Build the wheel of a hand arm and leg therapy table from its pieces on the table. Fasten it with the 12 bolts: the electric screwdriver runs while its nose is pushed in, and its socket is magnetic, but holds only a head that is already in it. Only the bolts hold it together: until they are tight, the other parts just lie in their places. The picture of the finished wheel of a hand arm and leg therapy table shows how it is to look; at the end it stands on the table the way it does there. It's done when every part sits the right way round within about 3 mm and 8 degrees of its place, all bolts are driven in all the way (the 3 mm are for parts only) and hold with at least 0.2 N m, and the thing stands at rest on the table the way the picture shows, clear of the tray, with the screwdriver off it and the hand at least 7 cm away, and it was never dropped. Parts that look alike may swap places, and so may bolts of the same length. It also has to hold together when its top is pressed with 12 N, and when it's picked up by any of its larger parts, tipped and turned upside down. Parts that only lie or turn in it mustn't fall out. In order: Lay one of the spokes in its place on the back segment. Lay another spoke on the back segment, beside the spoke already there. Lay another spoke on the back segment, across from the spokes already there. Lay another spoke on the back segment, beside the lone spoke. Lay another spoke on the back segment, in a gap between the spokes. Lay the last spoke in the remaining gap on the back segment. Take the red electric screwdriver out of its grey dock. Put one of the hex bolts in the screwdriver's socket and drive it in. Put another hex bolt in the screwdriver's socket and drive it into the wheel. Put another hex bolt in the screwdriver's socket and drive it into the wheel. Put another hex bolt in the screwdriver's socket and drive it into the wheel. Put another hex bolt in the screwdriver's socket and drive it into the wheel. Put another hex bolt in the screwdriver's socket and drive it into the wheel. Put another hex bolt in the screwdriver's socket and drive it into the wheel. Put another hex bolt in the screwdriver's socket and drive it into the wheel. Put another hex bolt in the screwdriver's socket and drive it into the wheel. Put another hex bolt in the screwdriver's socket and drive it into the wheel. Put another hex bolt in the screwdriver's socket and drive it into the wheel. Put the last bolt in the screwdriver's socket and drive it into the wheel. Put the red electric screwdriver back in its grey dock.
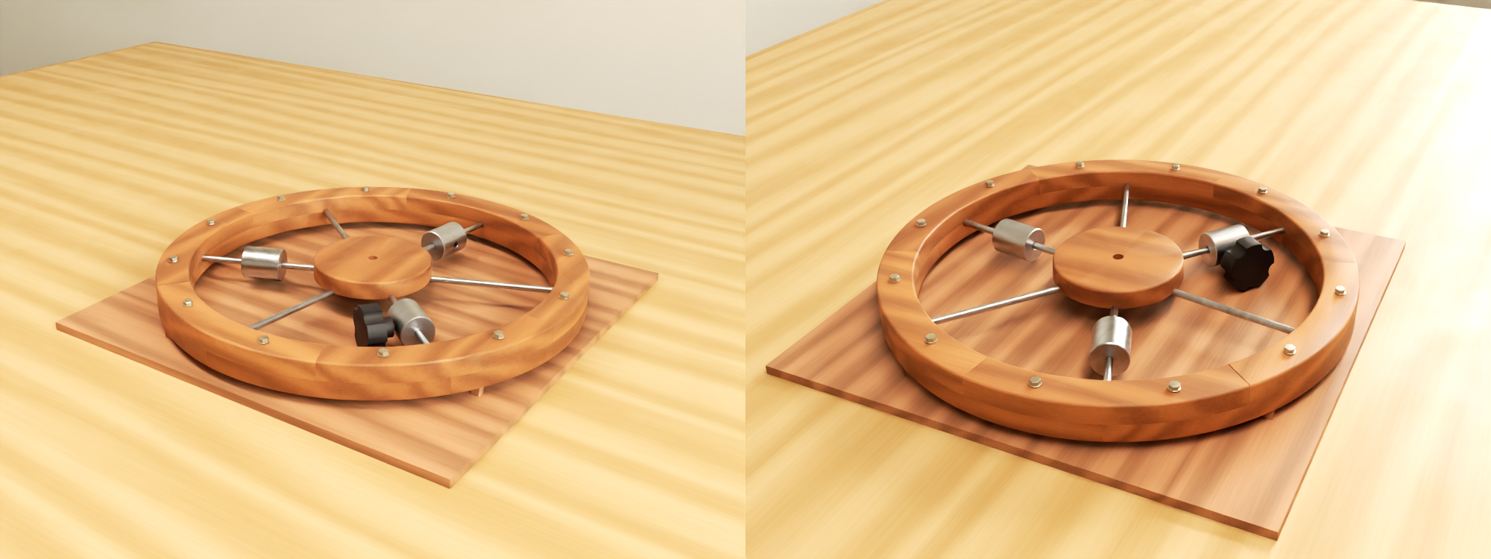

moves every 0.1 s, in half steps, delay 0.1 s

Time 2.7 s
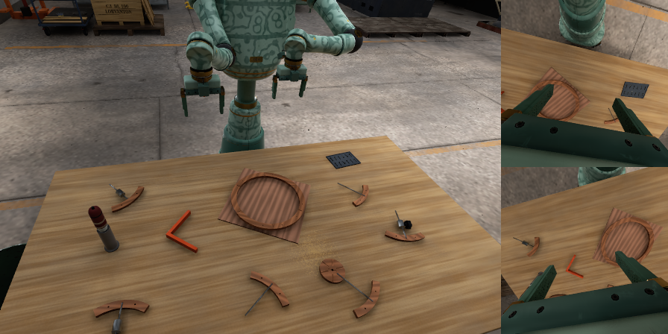C541 R471627463500600500597500523110e484600528 L551634517500600500597500524110e614585552

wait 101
L498500496498500501500
L498502490496500502500
L499504483492498501500e503498501
L498506477488498503500
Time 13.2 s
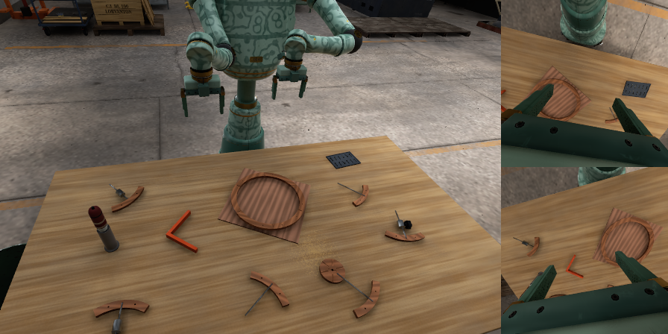C541 R471627462500600500597500523110e484600528 L551635516499600498597501524110e614586553

L497508469485498505500e503498501
L497508460480500505500
L499506450476502504500e505498502
L498506442472502506500e505496502
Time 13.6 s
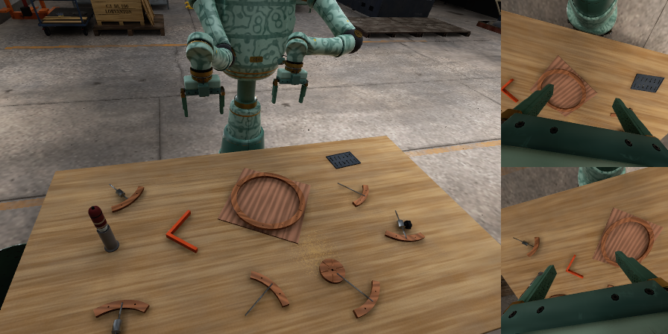C541 R471627462500600500597500523110e484600528 L550637508496599486597507524110e614586553

L498502433468504506500e505496502
L499498426462508504500e506498504
L499492421458512504500
L499484417454518501500e507500506
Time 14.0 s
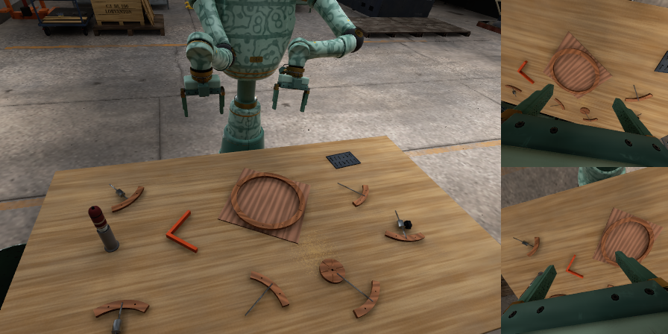C541 R471627462500600500597500523110e484600528 L550637493492592462597515517110e615585553

L500476414448524497500
L498466418445528494500e509496505
L493460422442534489500
R499498503 L487454429440540483500
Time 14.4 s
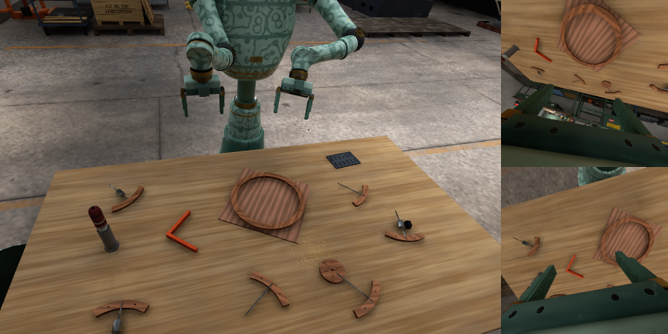C541 R471627462500600500597500523110e484600528 L549630473483569430599512488110e616584554

L481450443440546479500
L475450459440550475500
L469456475439554468500
L462466493441558461500
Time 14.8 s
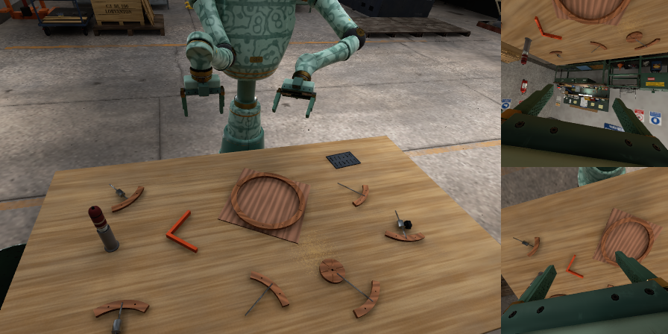C541 R471627463500600500597500523110e484600528 L545621463467543416589486458110e617584554

L464476508444562453500
L471488518444566444500
L481506526445568437500
L493528534450566435500
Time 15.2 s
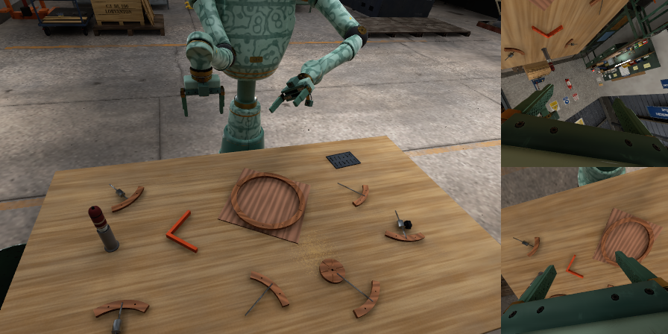C541 R471627463500600500597500523110e484600528 L537618466438526426541430441110e620582555

L506548543456566432500
L521566550462566427500e512482501
L540578550469566426500
L560586550477562429500e511482499
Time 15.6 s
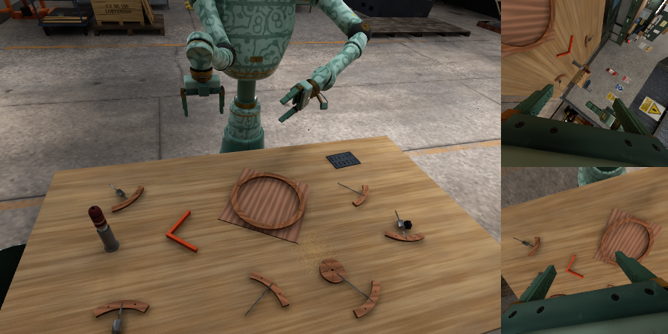C541 R471627463500600500597500523110e484600528 L542632475426546451471412462110e622578556

R500500500 L577586548484558430500e511482499
L593584545491554432500e511484499
L607576541496552434500e508484499
L614566538500546438500e508484499
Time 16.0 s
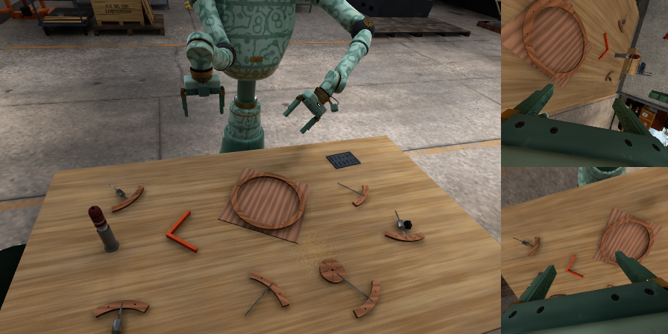C541 R471627463500600500597500523110e484600528 L558648484438573471426433488110e624576556

L619554534502540442500e506484499
L615542531506534447500e506486499
L611532526508530450500e505488498
L603522523509526456500e504490498
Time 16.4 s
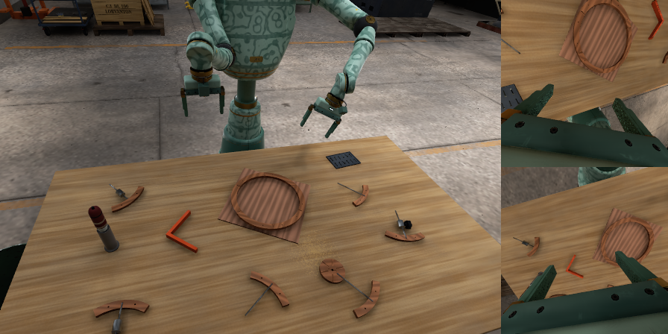C541 R471627463500600500597500523110e484600528 L585660492471595489405473514110e626572556

L595512520509520463500
L578506517509514467500e502492499
L564502515508512474500
L549500511506510480500
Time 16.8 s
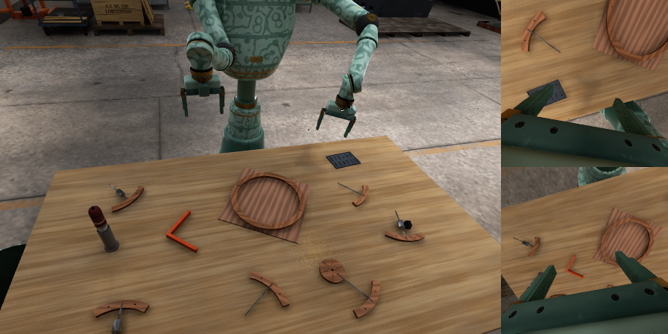C541 R471627463500600500597500523110e484600528 L603662496494600498404494526110e627570556

L534498507505506487500e500498500
L517500503503502492500
hold
hold
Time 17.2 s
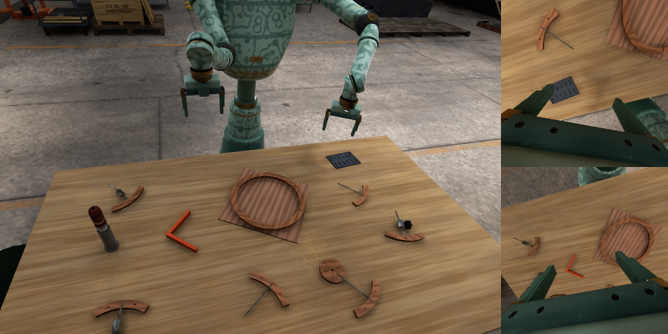C541 R471627463500600500597500523110e484600528 L608662497500600500404500528110e627570556

hold
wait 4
R492500501500498504500
R480502505501496513500
R468502506504496523500 L501498502
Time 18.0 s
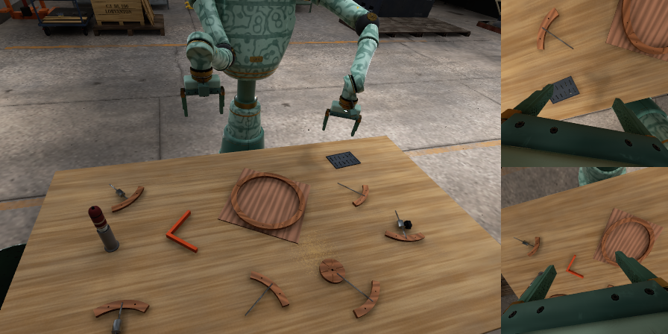C541 R470627463499600500597501524110e484600528 L608662497500600500404500528110e627570556

R452500506506492532500
R438496508508490542500
R426488512511488552500
R417476511512484560500
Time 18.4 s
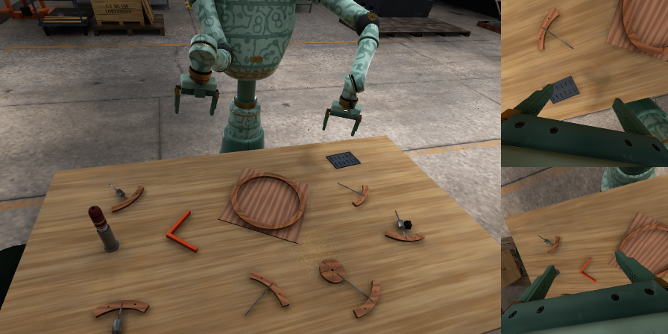C541 R458627464471596504591527531110e481602529 L608661497500600500404500528110e627570556

R412458509514482570500
R411438507519480581500e468520508
R418416504524480590500
R437394502525478598500
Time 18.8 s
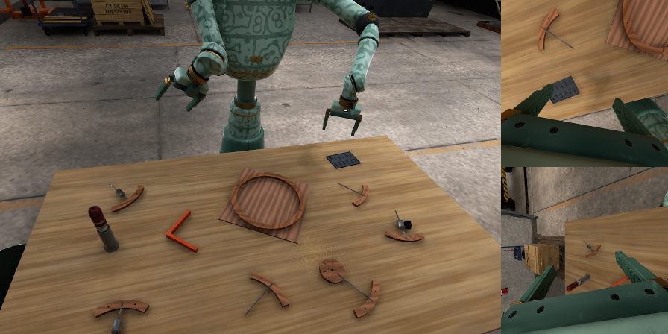C541 R439616466424565506559565548110e475606530 L608662497500600500404500528110e627570556

R465372496529478608500
R502360495529482617500
R543354494525484623500
R582360496518488626500
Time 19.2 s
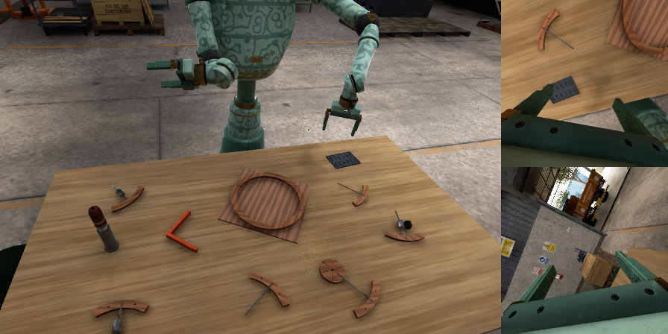C541 R434592465400499500499576565110e469609533 L608661497500600500404500528110e627570556

R615374502506490629500e442518513
R641404511496488627500e441514511
R666438517491484629500e439510510
R683486520492480631500e436508509
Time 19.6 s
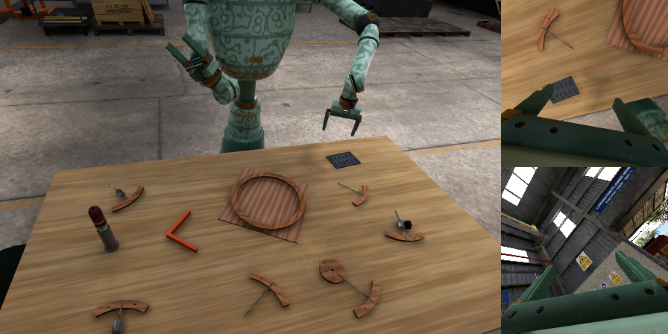C541 R461564466452413491431531565110e455614536 L608661497500600500404500528110e627570556

R691542523494478632500e432504511
R683600526499480632500e432500509
R663652529501484632500e433496508
R632688534496488627500e440492503
